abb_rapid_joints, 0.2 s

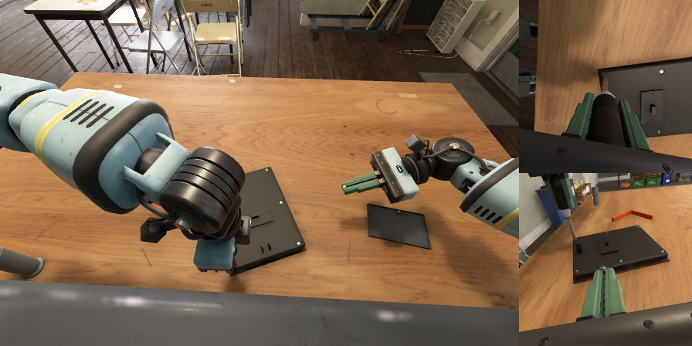R joints 71 54 -60 89 -42 69 -98, 462 -187 126, -18 93 -33, 97 23 11, 2. L joints 118 25 -101 134 -95 82 20, 304 69 145, 0 0 -100, 100 1 0, 31. Torso joints 417. Base. Head 3 54. Camera 181 4 555, 59 3 -81, 5 -100 0
T_ROB_R: MoveAbsJ [71.1,54.3,-60.2,89.3,-42.0,68.9,-98.3], vmax, fine, tool0;
T_ROB_R: g_MoveTo 2.1;
T_ROB_L: MoveAbsJ [118.4,24.9,-100.5,134.0,-94.7,81.6,19.6], vmax, fine, tool0;
T_ROB_L: g_MoveTo 30.7;
Set_torso [417.5];
Set_base [0.0,0.0,0.0];
Set_head [2.9,53.9];

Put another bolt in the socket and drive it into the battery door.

T_ROB_R: MoveAbsJ [67.1,50.6,-57.7,85.8,-33.3,70.3,-99.0], vmax, fine, tool0;
T_ROB_R: g_MoveTo 4.4;
T_ROB_L: MoveAbsJ [118.2,25.0,-100.9,134.0,-95.2,81.4,19.5], vmax, fine, tool0;
T_ROB_L: g_MoveTo 0.7;
Set_base [0.1,-0.1,0.0];
